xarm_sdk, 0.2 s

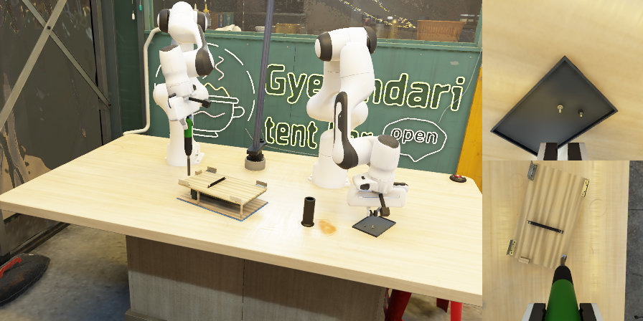R 455 -147 312, 0 25 -97, 100 0 0, 30. L 422 547 58, -11 -3 -99, 30 -95 0, 9. Camera 1814 463 717, -90 -27 -34, -29 96 3
right.set_servo_cartesian([454.8, -147.2, 312.3, 180.0, -14.2, 90.0])
right.set_gripper_position(322)
left.set_servo_cartesian([422.4, 546.9, 58.3, -179.9, 6.9, 17.4])
left.set_gripper_position(98)

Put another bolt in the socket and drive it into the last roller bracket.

right.set_servo_cartesian([454.8, -147.2, 313.2, 179.9, -14.2, 90.0])
right.set_gripper_position(0)
left.set_servo_cartesian([422.4, 536.6, 58.8, -180.1, 9.4, 21.5])
left.set_gripper_position(102)
